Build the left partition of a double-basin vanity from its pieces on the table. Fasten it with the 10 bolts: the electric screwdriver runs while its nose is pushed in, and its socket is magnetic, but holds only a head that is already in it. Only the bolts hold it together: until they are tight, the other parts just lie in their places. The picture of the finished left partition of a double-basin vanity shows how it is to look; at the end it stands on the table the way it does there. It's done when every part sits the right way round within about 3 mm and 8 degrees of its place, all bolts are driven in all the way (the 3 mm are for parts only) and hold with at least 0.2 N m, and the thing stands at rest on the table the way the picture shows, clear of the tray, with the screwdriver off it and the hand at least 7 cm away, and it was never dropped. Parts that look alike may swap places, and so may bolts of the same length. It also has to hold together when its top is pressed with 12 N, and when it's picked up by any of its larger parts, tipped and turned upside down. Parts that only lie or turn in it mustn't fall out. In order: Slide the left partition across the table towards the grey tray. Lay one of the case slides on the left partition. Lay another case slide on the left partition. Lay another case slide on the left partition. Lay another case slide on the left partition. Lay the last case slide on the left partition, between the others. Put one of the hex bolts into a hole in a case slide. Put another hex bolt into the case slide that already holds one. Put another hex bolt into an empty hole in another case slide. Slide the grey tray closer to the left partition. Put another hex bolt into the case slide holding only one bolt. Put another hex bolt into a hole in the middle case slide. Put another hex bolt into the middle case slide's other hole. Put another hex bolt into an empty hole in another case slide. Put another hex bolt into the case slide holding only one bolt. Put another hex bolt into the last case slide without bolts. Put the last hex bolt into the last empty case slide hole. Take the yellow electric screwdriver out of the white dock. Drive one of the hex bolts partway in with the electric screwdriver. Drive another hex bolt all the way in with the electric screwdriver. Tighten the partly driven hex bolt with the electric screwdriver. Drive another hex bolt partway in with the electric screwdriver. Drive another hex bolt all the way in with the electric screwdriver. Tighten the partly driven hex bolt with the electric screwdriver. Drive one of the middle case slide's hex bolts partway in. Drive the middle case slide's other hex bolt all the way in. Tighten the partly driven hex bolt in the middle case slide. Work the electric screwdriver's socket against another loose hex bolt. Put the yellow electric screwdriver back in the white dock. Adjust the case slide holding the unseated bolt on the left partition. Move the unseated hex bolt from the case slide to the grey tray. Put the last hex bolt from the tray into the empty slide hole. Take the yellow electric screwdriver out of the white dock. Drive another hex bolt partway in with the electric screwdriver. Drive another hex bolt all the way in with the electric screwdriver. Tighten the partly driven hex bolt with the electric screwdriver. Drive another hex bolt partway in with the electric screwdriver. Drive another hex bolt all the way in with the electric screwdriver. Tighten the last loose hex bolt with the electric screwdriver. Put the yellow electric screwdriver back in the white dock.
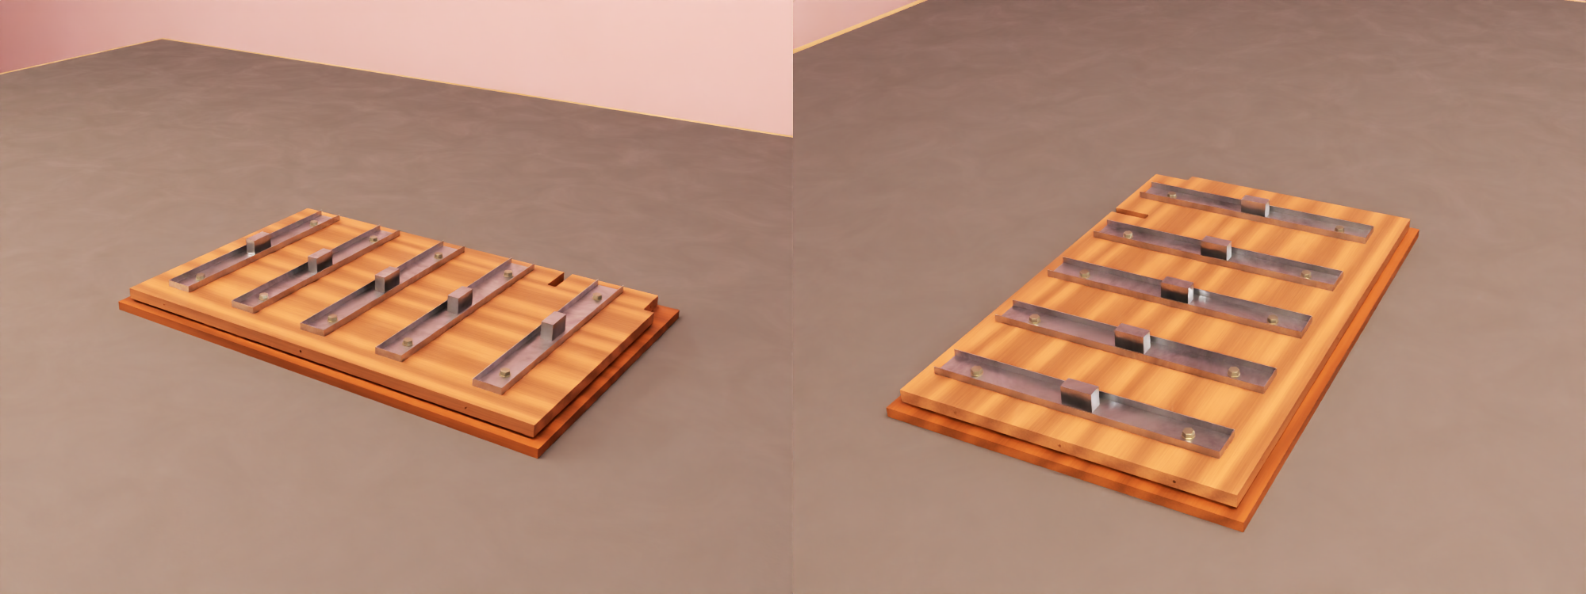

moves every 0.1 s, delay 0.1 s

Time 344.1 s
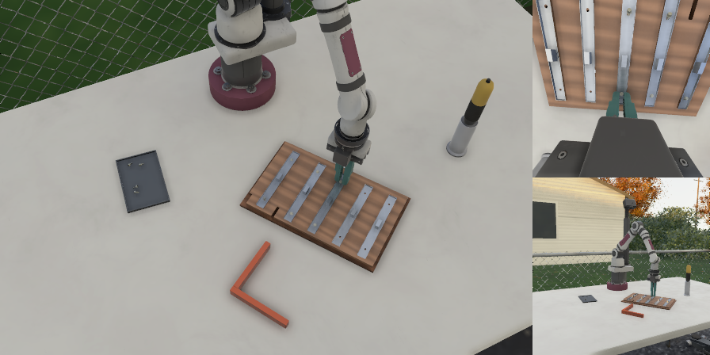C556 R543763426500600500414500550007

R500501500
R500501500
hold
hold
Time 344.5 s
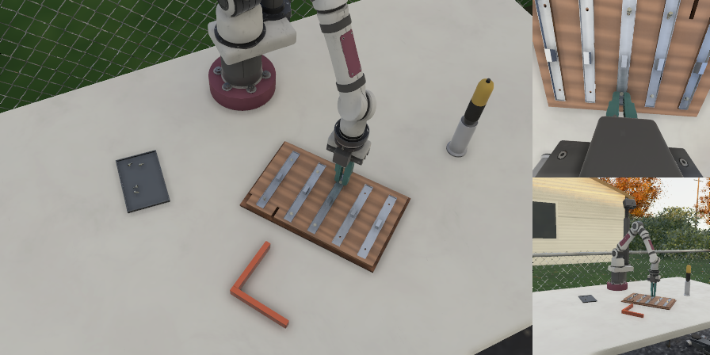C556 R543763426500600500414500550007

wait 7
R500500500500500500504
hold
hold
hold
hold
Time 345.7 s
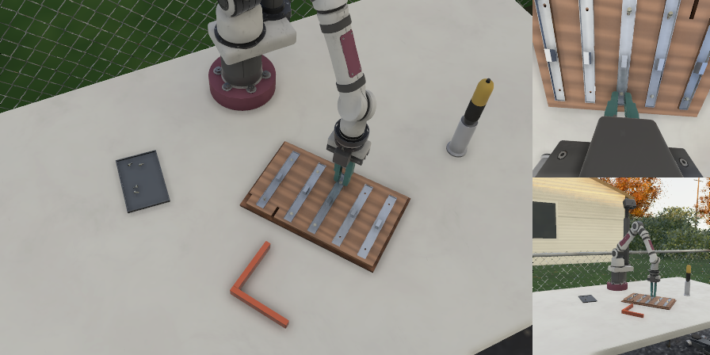C556 R543763426500600500414500550011

hold
hold
hold
hold
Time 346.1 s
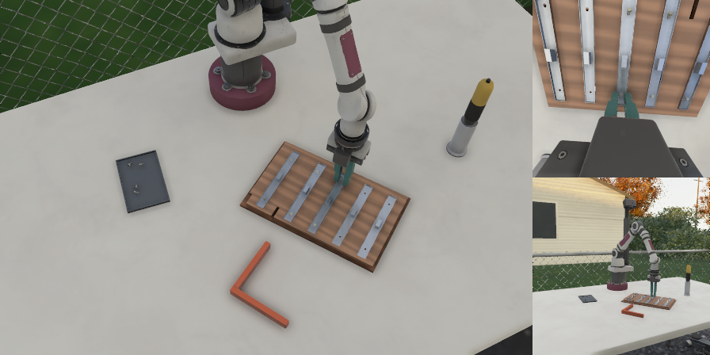C556 R543763426500600500414500550011

hold
hold
hold
hold
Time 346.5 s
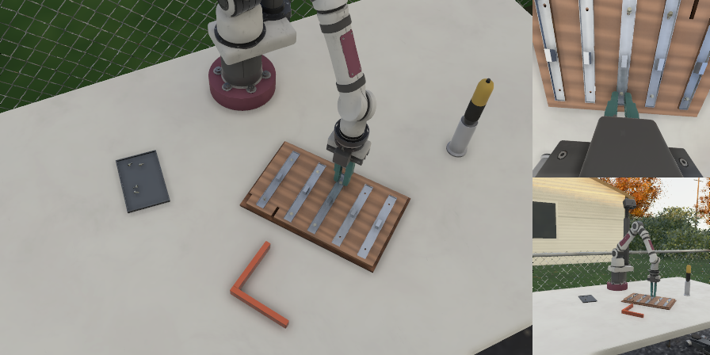C556 R543763426500600500414500550011

hold
hold
hold
hold
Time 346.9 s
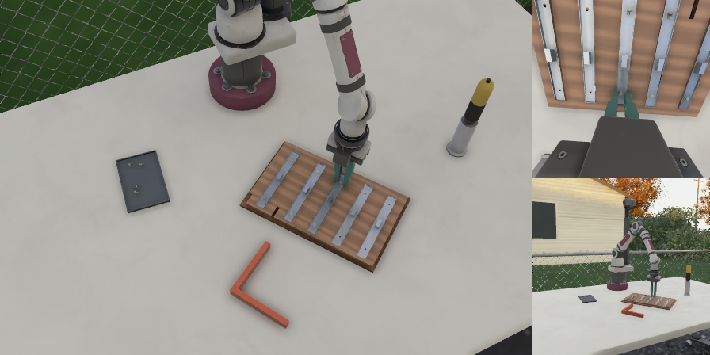C556 R543763426500600500414500550011

hold
hold
hold
hold
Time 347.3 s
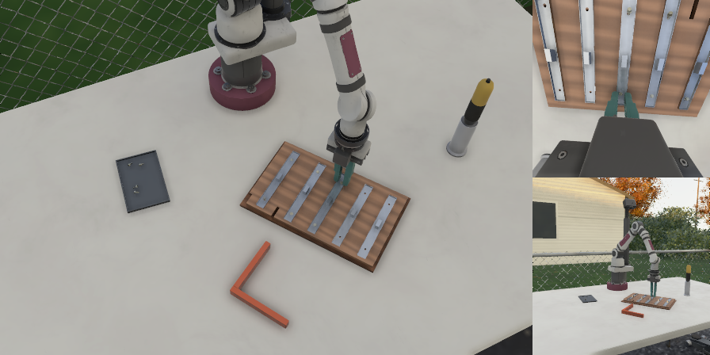C556 R543763426500600500414500550011

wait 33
R500498500
R500496500
R501493501
R500491500500500500506
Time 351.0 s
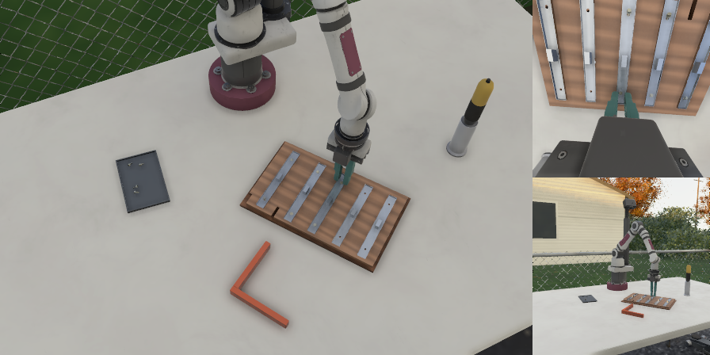C556 R543761426500600500414500550011

R493491499501500499500
R484492497502501498500
R472494495503503496500
R463496494504505494500
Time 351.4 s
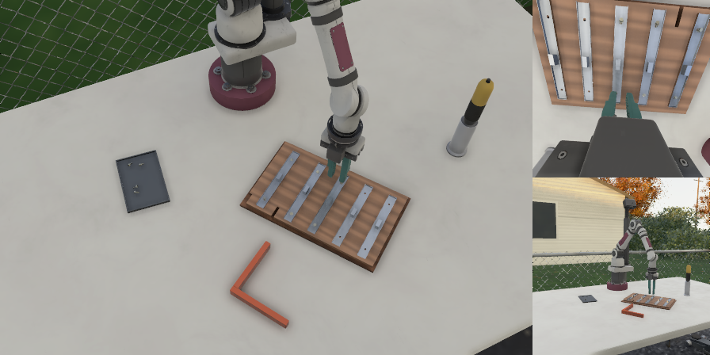C556 R538758425503600502414501551017

R455497494505505493500
R450498495506505494500
R449499495507505494500
R449499496507505494500
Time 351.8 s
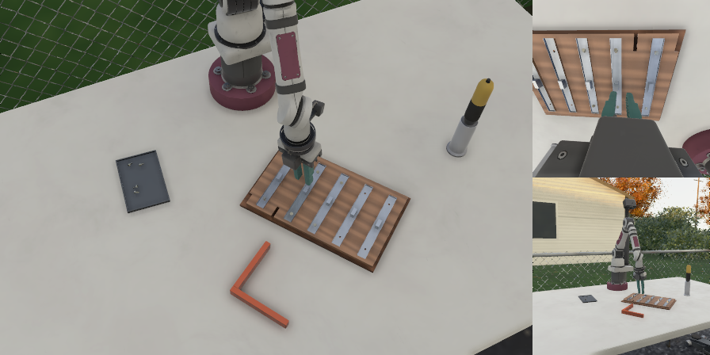C556 R516757422515598510419506559017

R448499498506505494500
R448500501506505494500
R448501503507505494500
R447502504508505494500
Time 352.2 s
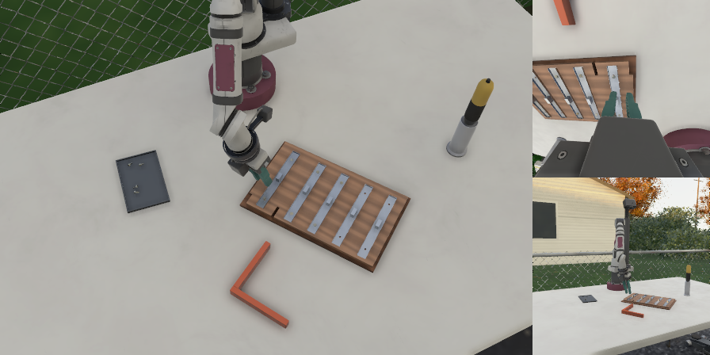C556 R494757422527594518425509566017

R446503506508505495500
R447504508507504495500
R448504510508504495500
R450504512508505495500
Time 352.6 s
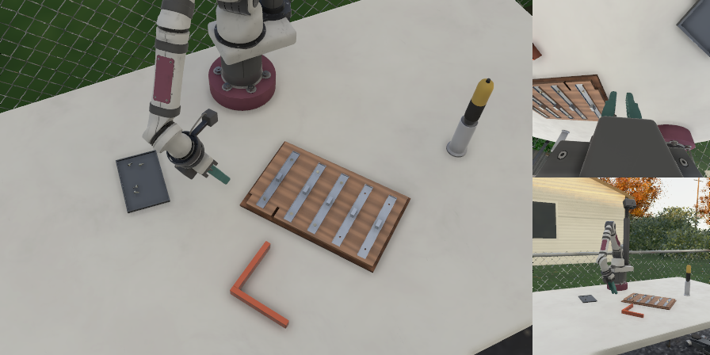C556 R474758424537590525430509571017

R450504513508505495500
R449504514509504495500
R449505516509504495500
R450506517509504495500
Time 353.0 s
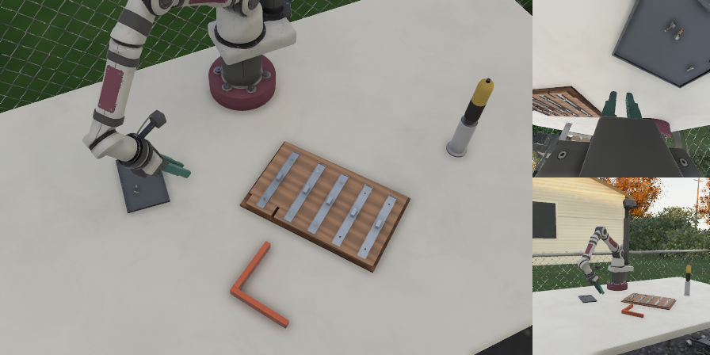C556 R449759431548581533437506578017

R452506518509503495500
R456507518509503495500
R466508515507503496500
R477508511505502498500
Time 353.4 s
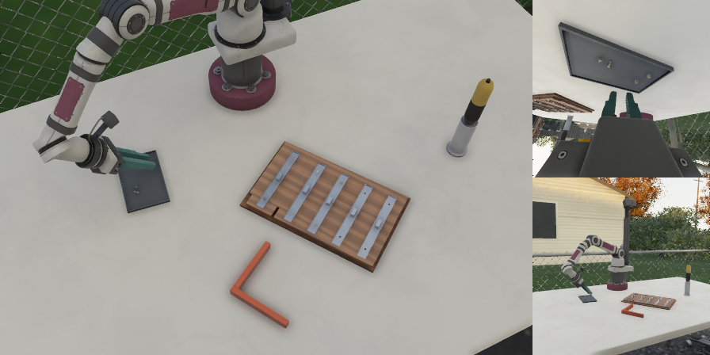C556 R431762438557572539442502581017

R488507506
R495506503
R498505501
hold
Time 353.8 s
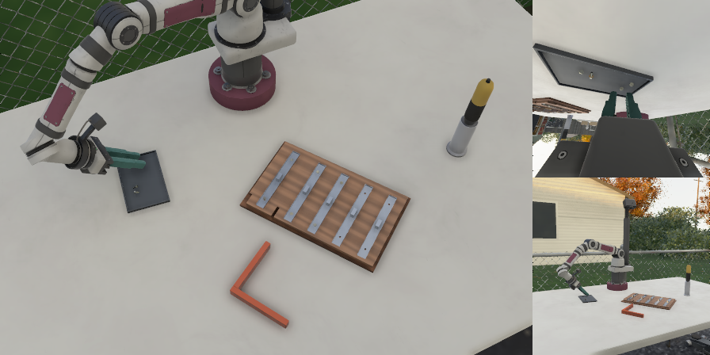C556 R428764440558571540442501582017

hold
R500501500
hold
hold
hold
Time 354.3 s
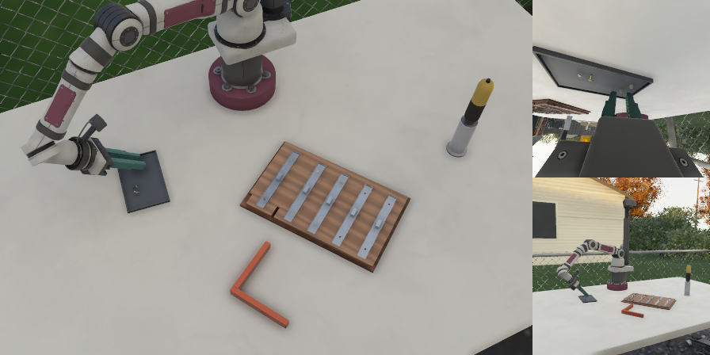C556 R428765439557571540442500582017

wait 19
R500500500501500500494
R500500500501499500500
R501502500500498499500
R501503500500498499500
R500502500501498500500
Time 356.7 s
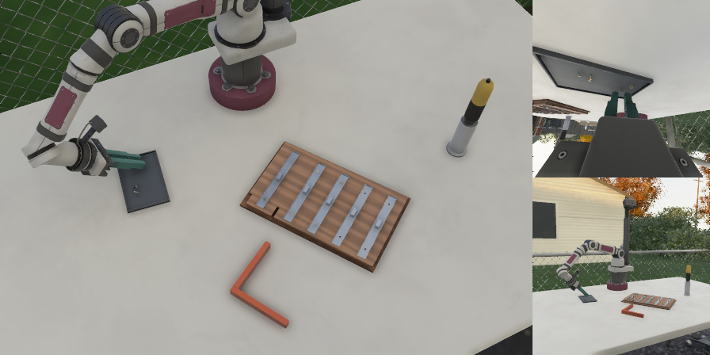C556 R428765440557571542441500581011

R500501500
R500502500500499500500
hold
hold
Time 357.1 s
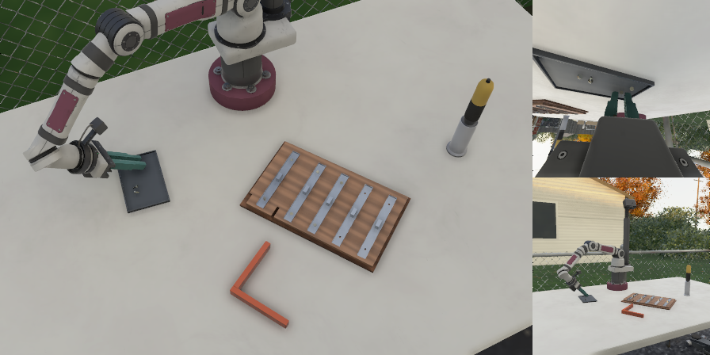C556 R428766439556570543439500580011

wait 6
R500501500
hold
R500501500
R500501500500500500497
hold
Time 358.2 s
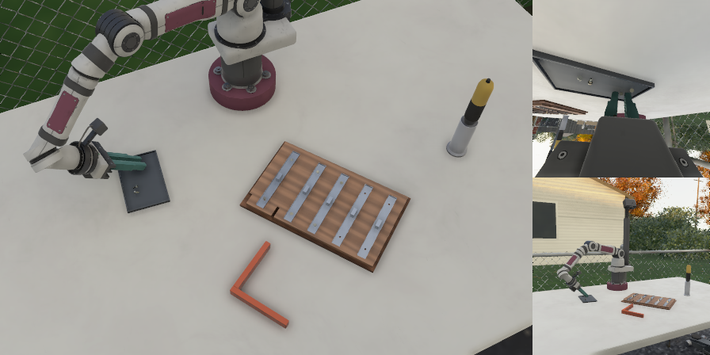C556 R428766439556570543439500579011

hold
hold
R500501500500500500497
hold
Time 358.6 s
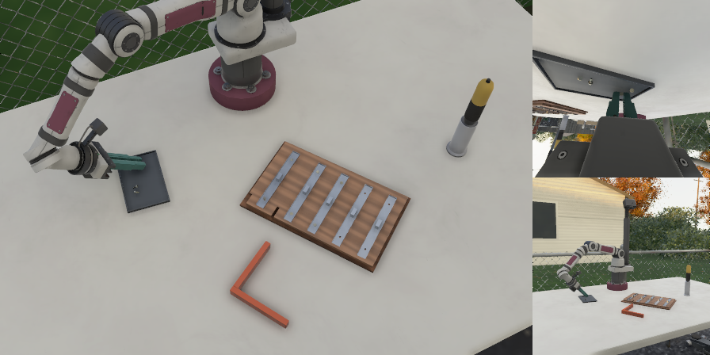C556 R428766439556570543439500579007

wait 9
R500500500
R500499500
R500496500
R500493500
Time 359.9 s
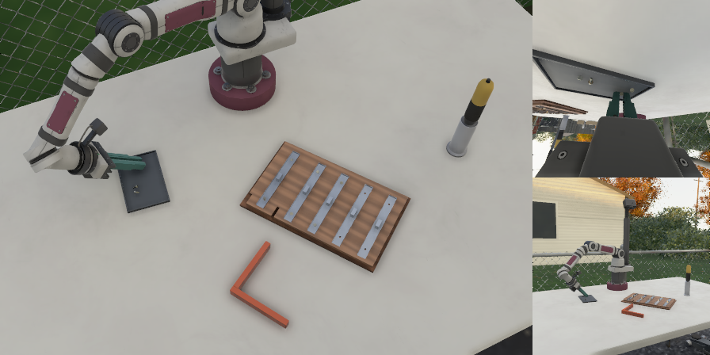C556 R428766439556570543439500579006

R502492500500500501500
R507490500500499502500
R514489497500497503500
R523489493500495506500
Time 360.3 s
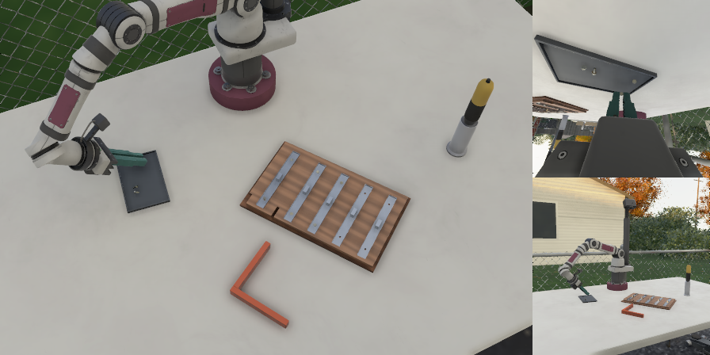C556 R430762439554572544438499579006

R532489488500493508500
R540488485499492510500
R543490482498492511500
R543493478496492511500
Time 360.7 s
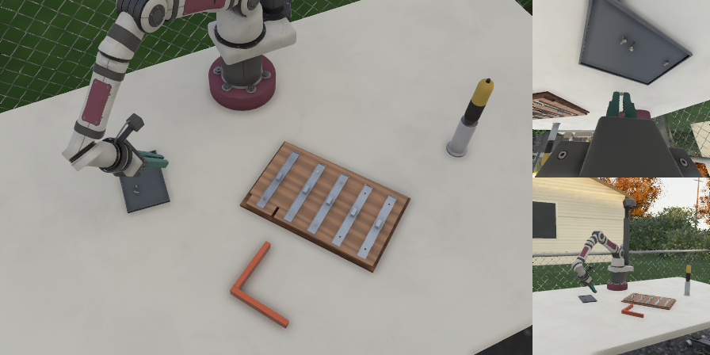C556 R445758434539579548431490572006

R542495476495492511500
R543495477495492510500
R544495478494493509500
R545496476492493508500
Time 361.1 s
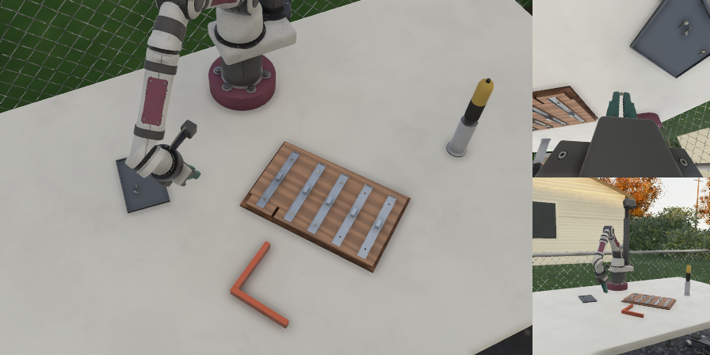C556 R466755423517588545424482563006

R546497476491494507500
R546497478491494507500
R546497480490495506500
R547499480489495504500
